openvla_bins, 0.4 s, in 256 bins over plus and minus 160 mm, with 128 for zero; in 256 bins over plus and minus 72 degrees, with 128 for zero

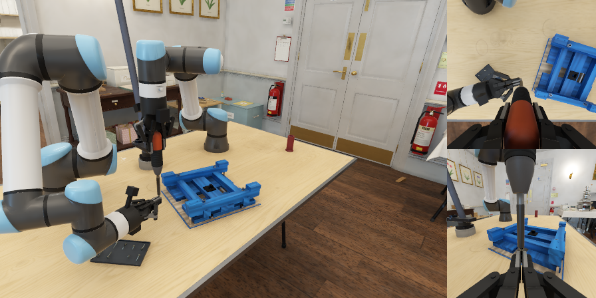R -225 174 911, 46 -24 86, 89 21 -41, 2. L -208 -16 856, -4 92 38, 68 -26 69, 36. Camera 624, 4 -92 -38

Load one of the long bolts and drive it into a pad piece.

128 128 128 128 128 128 0 128 136 131 128 128 128 3
